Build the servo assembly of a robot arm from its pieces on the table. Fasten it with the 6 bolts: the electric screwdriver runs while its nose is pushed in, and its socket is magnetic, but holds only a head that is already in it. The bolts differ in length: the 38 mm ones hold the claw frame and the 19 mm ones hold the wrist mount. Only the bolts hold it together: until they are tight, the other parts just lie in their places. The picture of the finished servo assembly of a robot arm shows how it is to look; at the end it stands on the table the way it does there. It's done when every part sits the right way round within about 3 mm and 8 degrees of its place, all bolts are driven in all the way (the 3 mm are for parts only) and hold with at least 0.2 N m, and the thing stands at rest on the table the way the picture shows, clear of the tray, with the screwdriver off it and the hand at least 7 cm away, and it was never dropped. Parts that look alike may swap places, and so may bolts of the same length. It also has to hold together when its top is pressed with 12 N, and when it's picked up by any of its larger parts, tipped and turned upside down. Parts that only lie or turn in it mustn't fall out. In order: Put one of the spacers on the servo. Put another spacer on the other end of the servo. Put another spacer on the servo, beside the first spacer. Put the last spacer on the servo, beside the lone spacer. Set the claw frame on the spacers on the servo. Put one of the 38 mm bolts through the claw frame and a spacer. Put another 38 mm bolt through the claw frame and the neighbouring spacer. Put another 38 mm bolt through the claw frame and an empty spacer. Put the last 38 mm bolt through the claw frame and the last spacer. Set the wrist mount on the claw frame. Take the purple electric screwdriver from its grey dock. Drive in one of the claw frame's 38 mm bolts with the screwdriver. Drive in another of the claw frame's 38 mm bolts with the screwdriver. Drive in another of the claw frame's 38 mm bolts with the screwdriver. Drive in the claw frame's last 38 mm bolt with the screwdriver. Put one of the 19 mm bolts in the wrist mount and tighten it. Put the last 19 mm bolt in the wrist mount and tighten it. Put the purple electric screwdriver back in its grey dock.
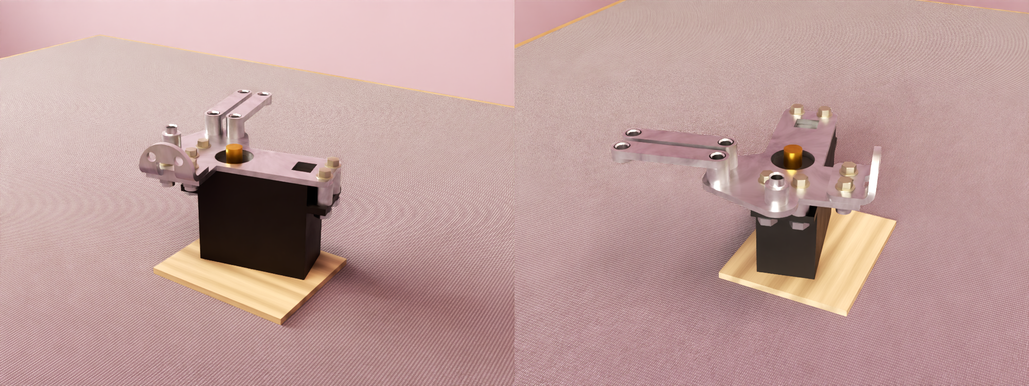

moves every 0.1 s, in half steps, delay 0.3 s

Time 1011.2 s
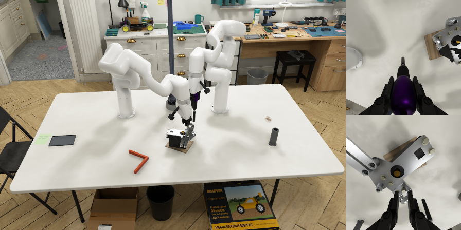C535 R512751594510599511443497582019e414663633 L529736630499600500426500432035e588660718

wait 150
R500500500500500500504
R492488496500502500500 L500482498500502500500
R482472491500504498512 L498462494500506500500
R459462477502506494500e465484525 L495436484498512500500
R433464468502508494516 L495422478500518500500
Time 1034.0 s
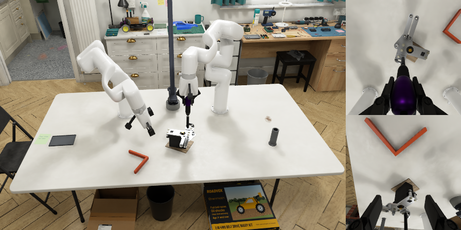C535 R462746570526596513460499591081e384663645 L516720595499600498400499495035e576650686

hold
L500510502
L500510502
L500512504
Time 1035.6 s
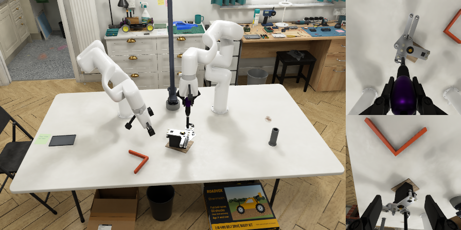C535 R462746570526596513460499591081e384663645 L516721595499600498400499495035e576650685

L502510500
hold
L502510502
hold
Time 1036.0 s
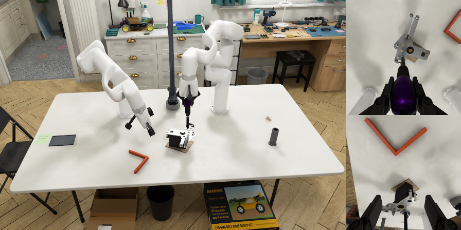C535 R462746570526596513460499591081e384663645 L516721595499600499400499495035e576650685

hold
L502510502
hold
hold
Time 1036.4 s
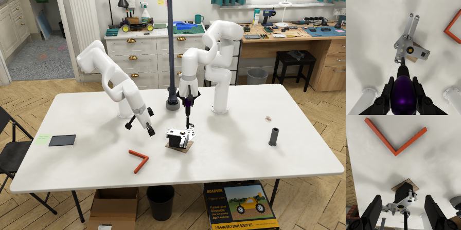C535 R462746570526596513460499591081e384663645 L516722595499600498400499495035e576650685

L502510500
L502512502
hold
hold
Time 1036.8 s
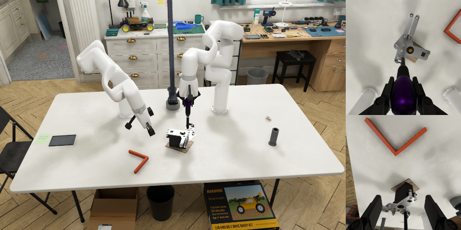C535 R462746570526596513460499591081e384663645 L516722595499600498400499495035e576650685

hold
L502512502
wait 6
L500510502
L500506502
L500504502
L500504502
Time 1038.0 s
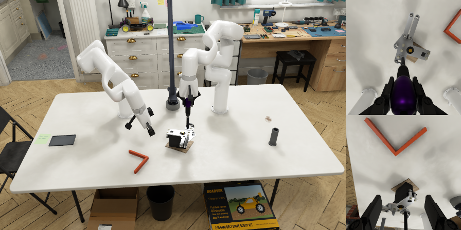C535 R462746570526596513460499591081e384663645 L516722595499600498400499495035e576650685

L500494502
L500480502
L500476502
hold
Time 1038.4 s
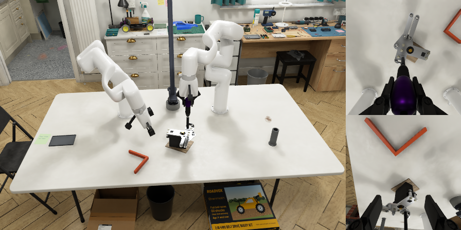C535 R462746570526596513460499591081e384663645 L516721595499600498400499495035e576650685

hold
hold
hold
L500496500
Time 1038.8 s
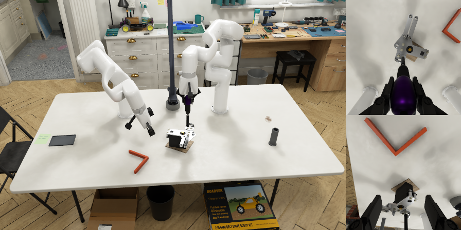C535 R462746570526596513460499591081e384663645 L516719595499600499400499495035e576650685

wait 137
L500496500
L504480498500496500500
L512460498500492500500
L540454497498482500500
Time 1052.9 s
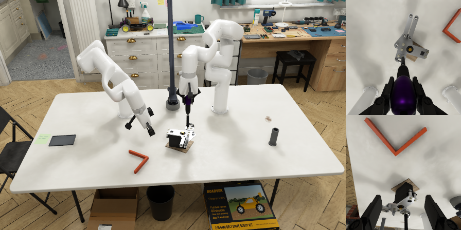C535 R462746570526596513460499591081e384663645 L516718595499600499400499495035e576650685

L570462495500472498500
L596470491500468500500
L602478490500472500500
L608484494500476500500
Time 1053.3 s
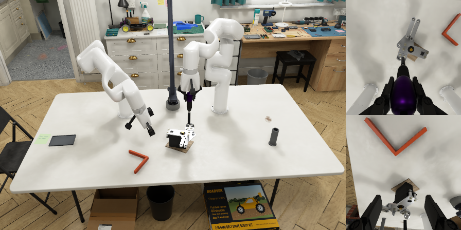C535 R462746570526596513460499591081e384663645 L522711595500600498401499485035e578651689

L610488498500478498500
L606490498500480500500
L604492496500480500500
L608494494500480500500
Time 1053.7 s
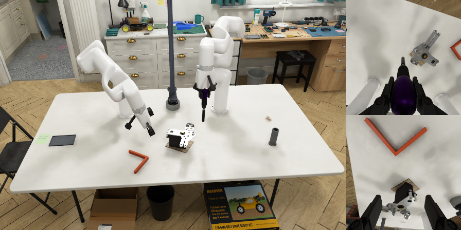C535 R462746570526596513460499591081e384663645 L547707593500600498407499463035e582652696

L606496492500482498500
L606498492500482498500
L600496494500484500500
L604496494500482500500
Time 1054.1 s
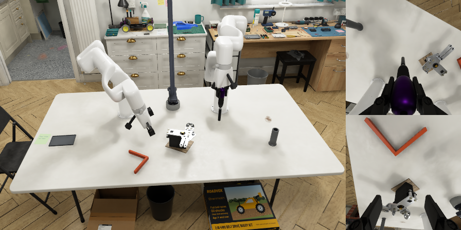C535 R462746570526596513460499591081e384663645 L570706592500600498413499450035e583652700

L600500492500482500500
L602504494500482498500
L610506496500482498500
L606506496498482500500
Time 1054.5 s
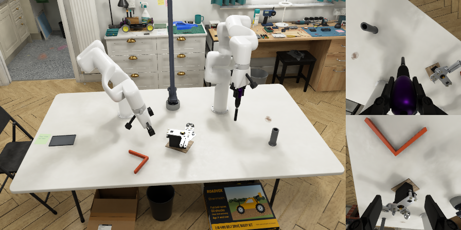C535 R462746570526596513460499591081e384663645 L592706591500600498420499440035e583652699

L606506496498480500500
L604506496500478498500
L604510496500476498500
L602520494498474500500
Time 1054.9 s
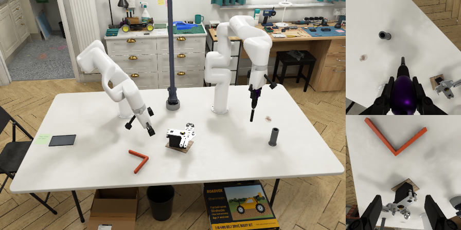C535 R462746570526596513460499591081e384663645 L613707590501600498428499430035e583651694

L596528493498472500500
L576530493500472498500
L548526496498476498500
L524516497498486498500
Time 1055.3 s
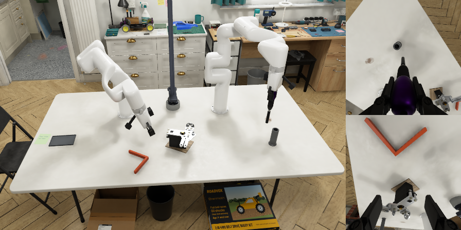C535 R462746570526596513460499591081e384663645 L635711589501600497443499418035e584651684

hold
hold
hold
hold
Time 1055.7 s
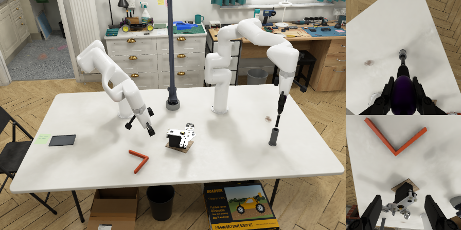C535 R462746570526596513460499591081e384663645 L645716588502600497455499411035e585651680

hold
hold
hold
hold
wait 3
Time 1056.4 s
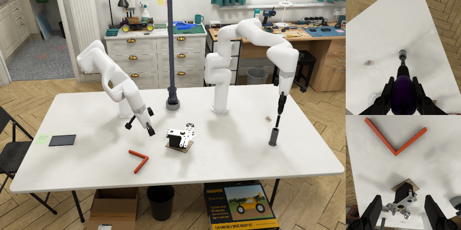C535 R462746570526596513460499591081e384663645 L644716588502600497455499411035e585651681

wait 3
L500500500
L502510500
L502522502
L500536502
L500542500
L500548500
L500550502
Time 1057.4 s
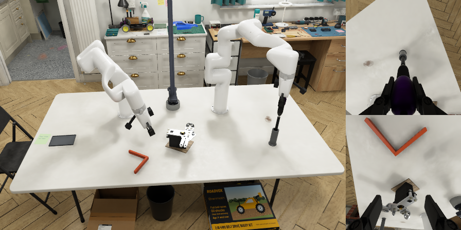C535 R462746570526596513460499591081e384663645 L645720588502600497455499411035e585651680

L500548500
L502548498
L502550500
L502550502
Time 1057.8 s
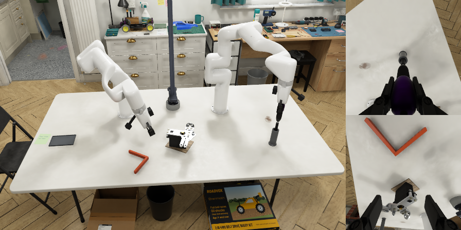C535 R462746570526596513460499591081e384663645 L645731588502600497455499411035e585651679

L500544502
L500536500
L500522500
hold
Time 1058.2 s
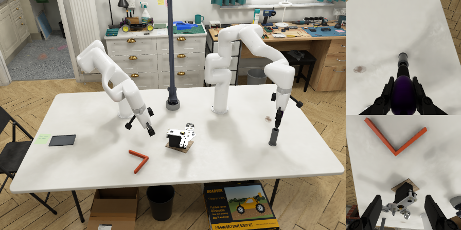C535 R462746570526596513460499591081e384663645 L645742588502600497455499411035e585651676

hold
hold
hold
L500498500
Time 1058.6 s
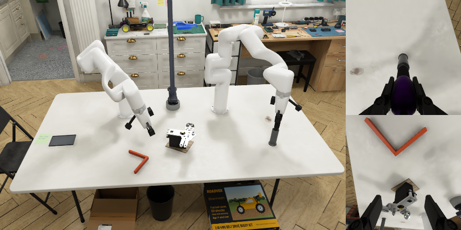C535 R462746570526596513460499591081e384663645 L645745588502600497455499411035e585651675

L498502500
L498506500
L498508500
L498506500
L500504500
L500504500
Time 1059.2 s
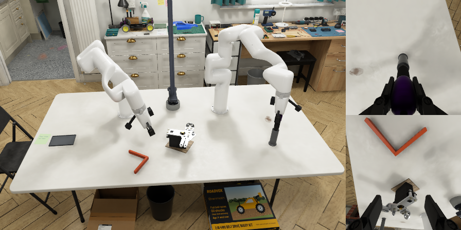C535 R462746570526596513460499591081e384663645 L645746588502600497455499411035e585651674

L500498500
hold
hold
hold
